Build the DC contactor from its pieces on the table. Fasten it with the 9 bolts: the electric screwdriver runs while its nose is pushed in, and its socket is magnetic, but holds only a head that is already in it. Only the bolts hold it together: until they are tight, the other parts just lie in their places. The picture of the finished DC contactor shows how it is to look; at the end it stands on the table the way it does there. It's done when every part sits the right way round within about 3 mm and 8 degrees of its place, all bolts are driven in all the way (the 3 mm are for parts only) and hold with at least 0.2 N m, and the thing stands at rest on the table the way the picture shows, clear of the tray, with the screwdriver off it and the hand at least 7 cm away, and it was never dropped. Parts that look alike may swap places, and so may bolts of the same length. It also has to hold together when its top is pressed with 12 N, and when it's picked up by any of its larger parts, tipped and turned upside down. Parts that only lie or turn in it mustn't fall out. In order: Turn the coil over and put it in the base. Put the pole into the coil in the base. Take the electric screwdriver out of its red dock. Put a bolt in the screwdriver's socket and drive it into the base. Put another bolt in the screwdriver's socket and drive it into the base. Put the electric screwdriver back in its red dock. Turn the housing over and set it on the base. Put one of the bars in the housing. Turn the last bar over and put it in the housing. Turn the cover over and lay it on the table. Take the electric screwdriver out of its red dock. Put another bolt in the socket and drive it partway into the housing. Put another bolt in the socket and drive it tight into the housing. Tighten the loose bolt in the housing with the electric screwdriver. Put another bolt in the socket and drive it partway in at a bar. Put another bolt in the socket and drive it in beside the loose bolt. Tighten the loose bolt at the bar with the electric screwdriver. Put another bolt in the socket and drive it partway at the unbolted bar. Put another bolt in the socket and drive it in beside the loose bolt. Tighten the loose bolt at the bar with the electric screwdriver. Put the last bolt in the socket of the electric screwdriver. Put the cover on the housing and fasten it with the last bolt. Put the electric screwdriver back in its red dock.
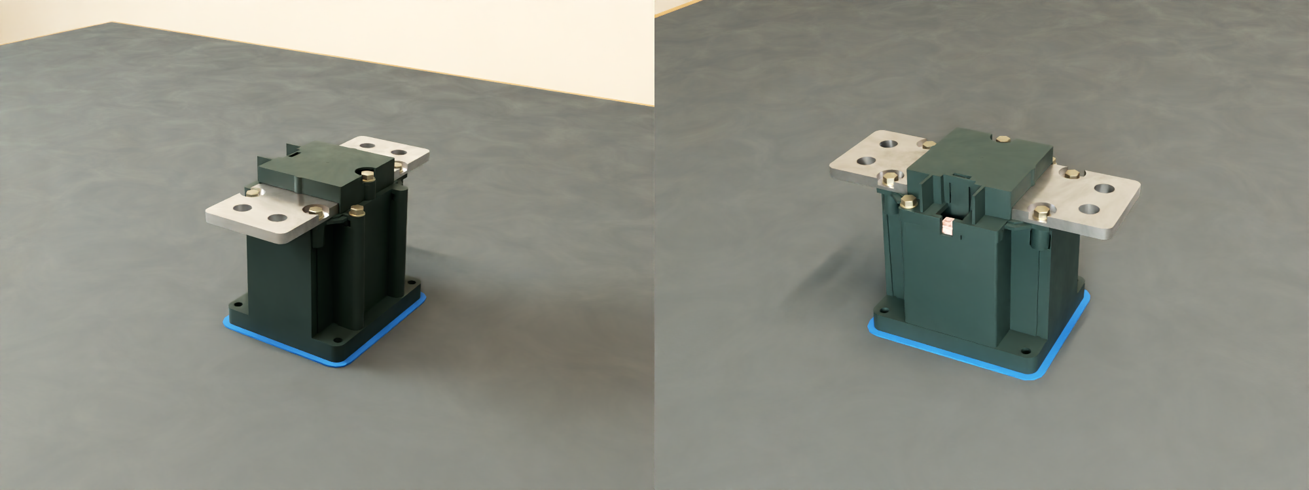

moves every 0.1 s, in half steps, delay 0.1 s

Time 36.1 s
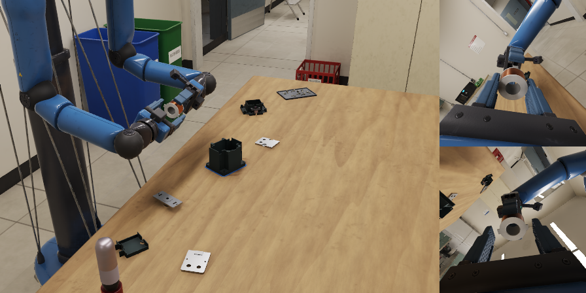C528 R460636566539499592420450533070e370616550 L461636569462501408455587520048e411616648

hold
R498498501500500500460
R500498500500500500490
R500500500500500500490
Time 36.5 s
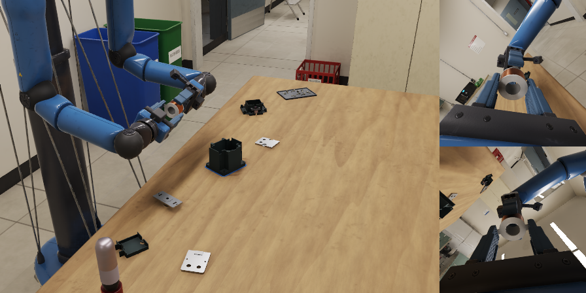C528 R460636566539499592420450533055e369616550 L461636569462501408455587520048e411616648

R500500500500500500490
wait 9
L500498500500500500518
hold
hold
hold
hold
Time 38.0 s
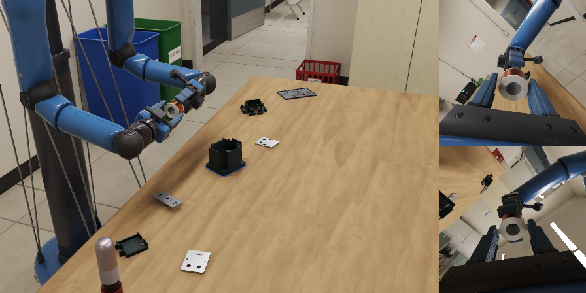C528 R460636566539500592420450534055e370616550 L461636569462501408455587520066e411616648

hold
hold
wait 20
R499498496500500500500 L502500506
R496498489 L505500515
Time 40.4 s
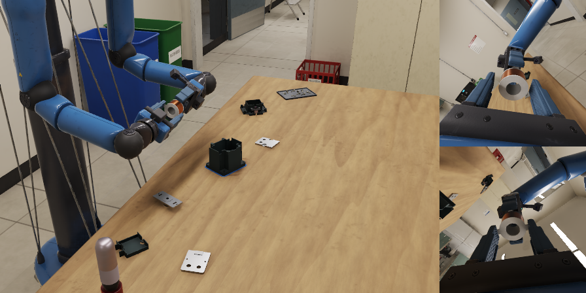C528 R460636566539500592420450534055e370616550 L461636569462501408455587520066e411616648

R500500485497504505500 L513502528501500496500
R506502486495510512500 L519504540505500490500
R513504488493514519500 L524506551509500483500
R522506491489520526500 L527508561515500474500
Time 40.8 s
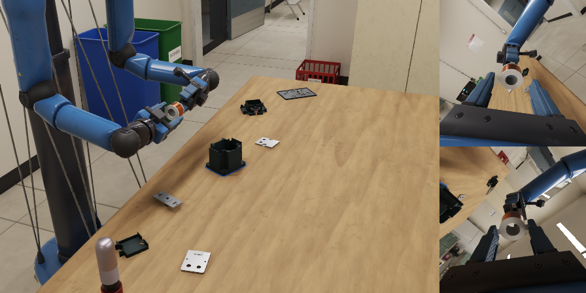C528 R462637563545507589428444541055e368616551 L466637578463507408461589523066e411617646

R531506499487524533500 L533510565521500466500
R539510505486528538500 L535510567526500461500
R542512508485530538500 L537510566531500457500
R542510508485530538500 L539512565533500456500
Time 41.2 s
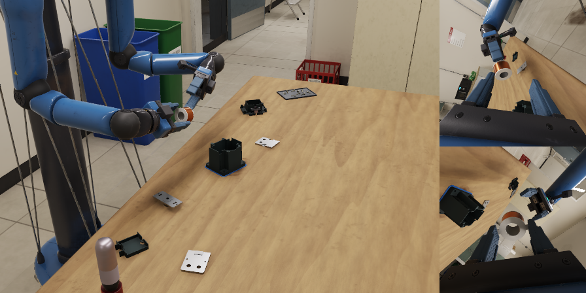C528 R470640563557532576456434561055e364616552 L473639593469535411487591540066e412617645

R542508506485530540500 L539512565533502458500
R542508506483530541500 L538510568534504460500
R542508506483530539500 L540510567536502460500
R540508507485530538500 L540510569536502462500
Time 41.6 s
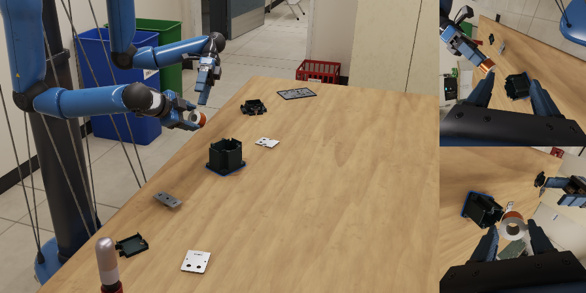C528 R480643564558560556494435576055e367616548 L482642608484563424514577562066e413617644

R538506507485530538500 L541508571538504465500
R536506508485532538500 L541506573540502467500
R533508506485532538500 L544506574542502466500
R533508506485530540500 L544506574543502470500
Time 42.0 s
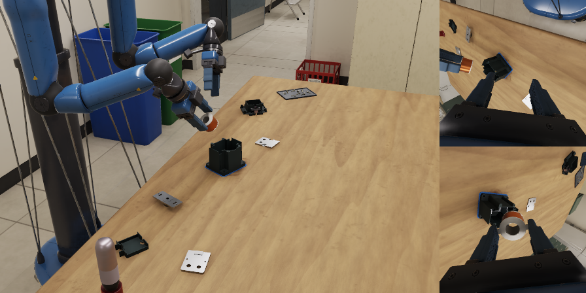C528 R488645566547582533531450581055e382617545 L491644624502585447533550580066e415617644

R533506506485530540500 L541506573542502473500
R531506507483530541500 L539506574542502474500
R530506510483530539500 L536506569542500479500
R528504510485528538500 L532502557536498483500
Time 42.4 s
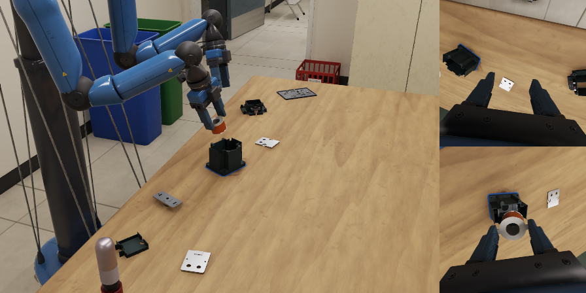C528 R495647567524596512562475574055e404613549 L500645640518595475539516590066e416617644

R526502509485526534500 L524500543528500487500
R523500506488522529500 L515500529519500492500
R516498505492516521500 L509500516511500495500
R509496503494512514500
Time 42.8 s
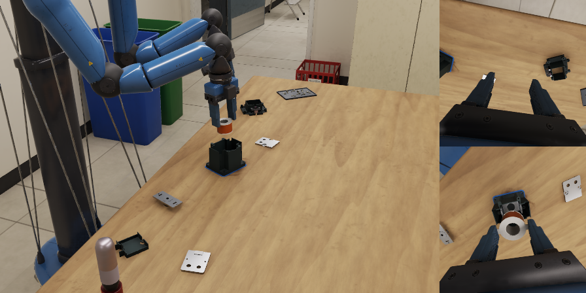C528 R500647569504600501576496565055e418607553 L504645646524596489540501592066e416617644

R505496503496508507500
hold
hold
hold
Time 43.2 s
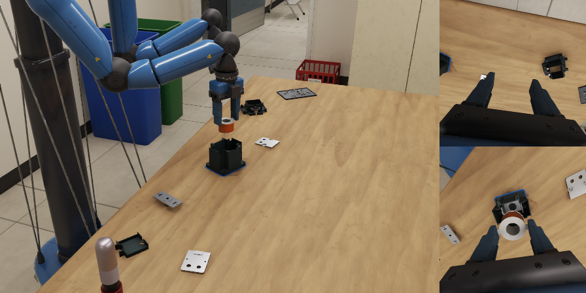C528 R501647569499600499579501561055e424604554 L504645647525596490540499592066e416617644

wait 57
R498500501
R498504501500498500500
R498512501500494500500
R498520499502494499500
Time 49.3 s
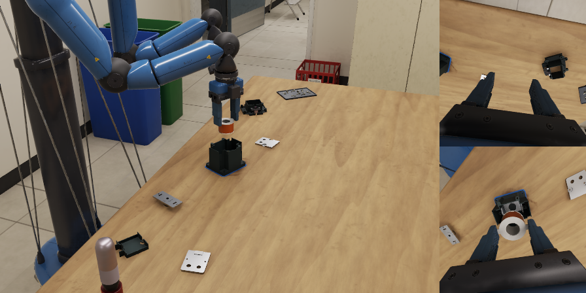C528 R501648569499600499578501562055e423605554 L504645647525596490540499592066e416617644

R498530499502494499500
R499540498502492499500
R499546498500492500500
R499550498500494500500
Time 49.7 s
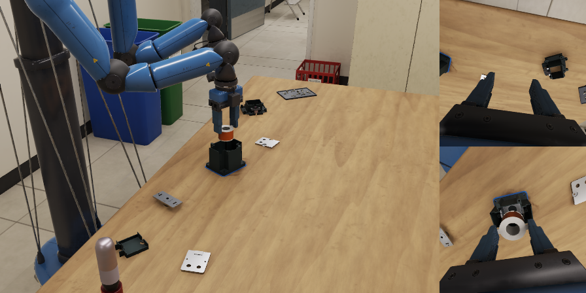C528 R501656569499600500575500567055e422605554 L504645647525596490540499592066e416617644

R500548500
R498544501
R499540502
R498536501
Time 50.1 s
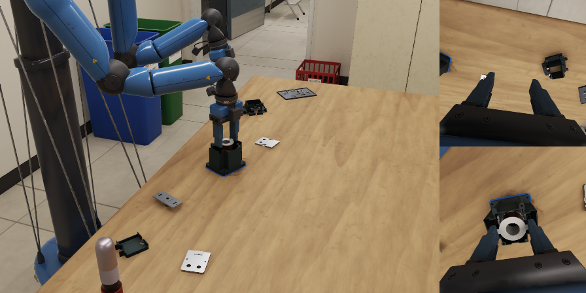C528 R501667569499600500573500568055e422605554 L504645647525596490540499592066e416617644

R500526500
R500516500
R499510498
R499506498
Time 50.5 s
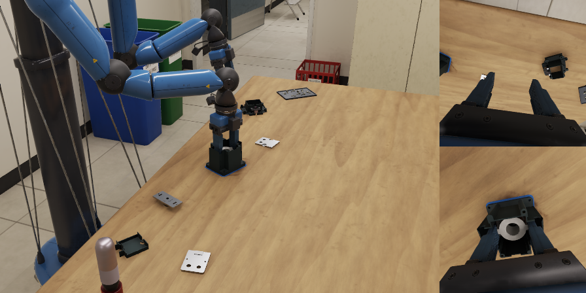C528 R501673569499600500573500568055e422605554 L504645647525596490540499592066e416617644

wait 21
R498498501
hold
hold
hold
hold
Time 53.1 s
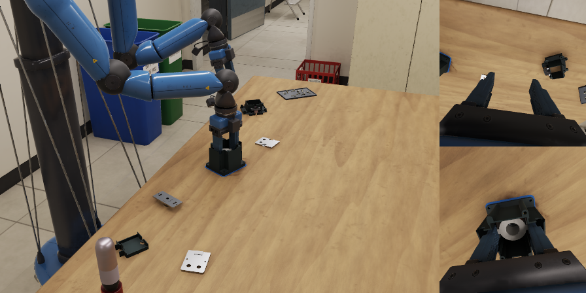C528 R500674569499600500573500568055e422605554 L504645647525596490540499592066e416617644

hold
R500498500500498500514
R500498500500498500504
hold
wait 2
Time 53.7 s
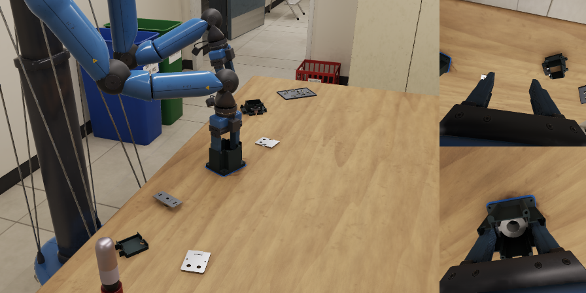C528 R500674568499600500573500569065e422605554 L504645647525596490540499592066e416617644

R501502502 L501500502
R500500500
R498492501
R498482501
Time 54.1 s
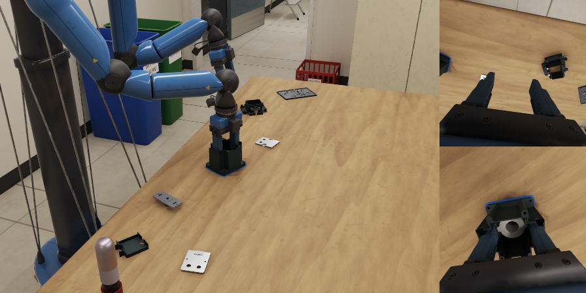C528 R501674569499600500573500569059e422605554 L504645647525596490540499592066e416617644

R498466501
R500454500
R502456499
R502466499
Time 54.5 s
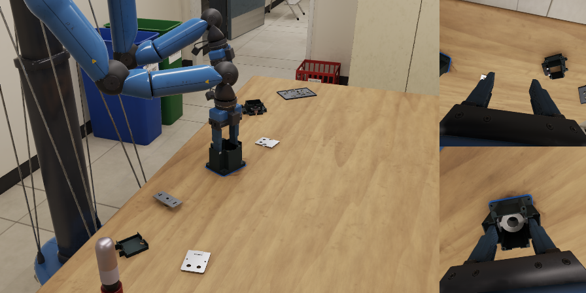C528 R500667569500600500573500569059e421606553 L504645647525596490540499592066e416617644

R502480499
R500494500
hold
hold
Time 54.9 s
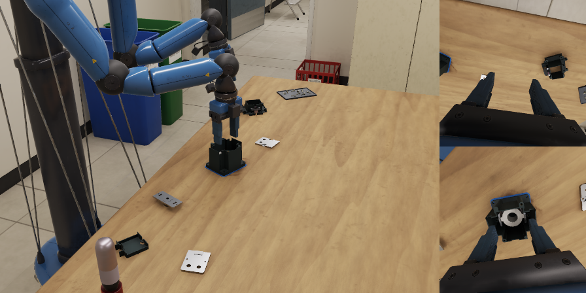C528 R501662569499600500573500569059e422606553 L504645647525596490540499592066e416617644

hold
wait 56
R494498494
R485498484500498500493
R472498471500494500500
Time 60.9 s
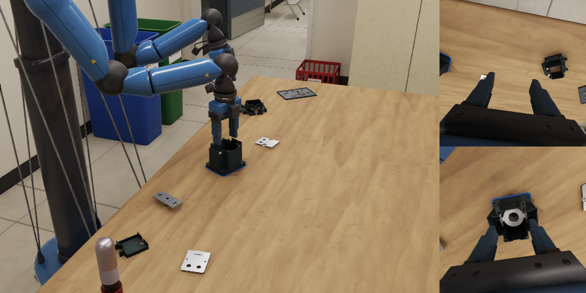C528 R500662568499600500573500569059e421606553 L504645647525596490540499592066e416617644

R462496459500490500500
R453496448500486500500
R443496436500484500500
R437496430498484501500
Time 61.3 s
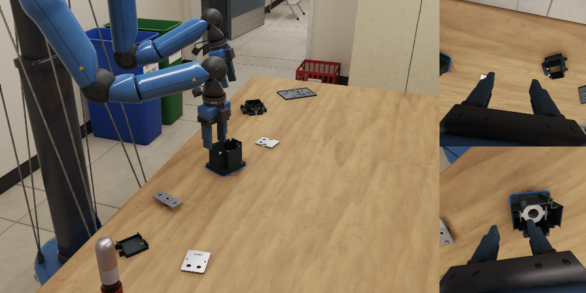C528 R489661556500600501565499576052e409612548 L504645647525596490540499592066e416617644

R436494428498484501500
R433494426499484502500
R433496426499484502500
R434498428498482501500
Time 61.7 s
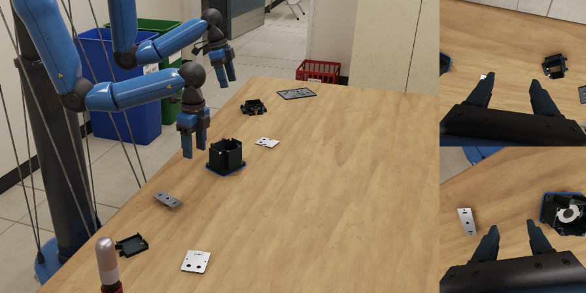C528 R476660542499600501557500582052e398615545 L504645647525596490540499592066e416617644

R435498430498482501500
R435498430498484501500
R437498431498484501500
R444498442499486502500
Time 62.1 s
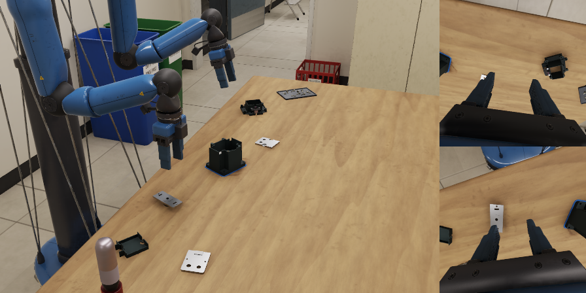C528 R461660526499600500545500589052e386617544 L504645647525596490540499592066e416617644

R456500453499488502500
R470500465498492501500
R480498477500496500500
R490498488500498500500
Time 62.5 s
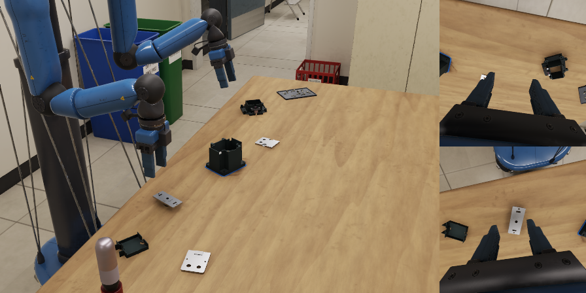C528 R452659517499600501538500593052e379617545 L504645647525596490540499592066e416617644

hold
hold
hold
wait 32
R502506499500504500500
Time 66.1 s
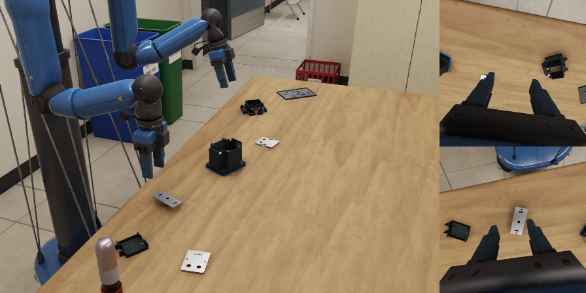C528 R451659516499600500537500593052e379617545 L504645647525596490540499592066e416617644

R510518499500512500500
R521536500500526500500
R530554501500540500500
R532558501500542500500
